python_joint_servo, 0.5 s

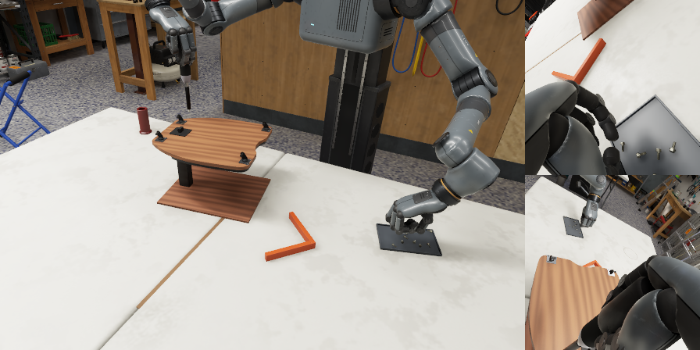R joints 43 47 -14 97 93 -96 -39, 574 -188 1129, -4 4 -100, 12 99 4, 19, tips 16 27 124, 25 64 124, 6 60 124, -14 43 56. L joints -5 46 5 87 78 -73 -71, 439 457 809, -2 5 -100, -52 85 5, 0, tips 17 -35 107, 25 -58 109, 6 -44 75, -13 -40 67. Torso joints 741. Base. Camera 1197 638 1406, -64 -55 -54, -66 75 2
right.servo_j([0.754, 0.812, -0.239, 1.691, 1.616, -1.679, -0.687])
right.gripper.move(0.019)
right.move_thumb(0.016, 0.027, 0.124)
right.move_index(0.025, 0.064, 0.124)
right.move_middle(0.006, 0.060, 0.124)
right.move_ring(-0.014, 0.043, 0.056)
left.servo_j([-0.084, 0.797, 0.081, 1.518, 1.355, -1.280, -1.243])
left.gripper.move(0.000)
left.move_thumb(0.017, -0.035, 0.107)
left.move_index(0.025, -0.058, 0.109)
left.move_middle(0.006, -0.044, 0.075)
left.move_ring(-0.013, -0.040, 0.067)
torso.move(0.741)
base.move(0.000, 0.000, 0.000)

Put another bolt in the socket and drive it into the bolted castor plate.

right.servo_j([0.755, 0.813, -0.238, 1.693, 1.617, -1.680, -0.685])
right.gripper.move(0.004)
right.move_thumb(0.022, 0.063, 0.109)
right.move_index(0.023, 0.040, 0.114)
right.move_middle(0.006, 0.047, 0.118)
right.move_ring(-0.013, 0.043, 0.056)
left.servo_j([-0.122, 0.782, 0.081, 1.545, 1.329, -1.219, -1.324])
left.move_thumb(0.018, -0.035, 0.107)
